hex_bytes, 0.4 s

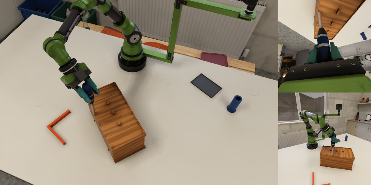R -175 714 490, 50 79 -36, 59 -1 81, 38. Camera 1014, 1 82 58, 100 -1 0

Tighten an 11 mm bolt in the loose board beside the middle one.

8047FE824800800800B2D
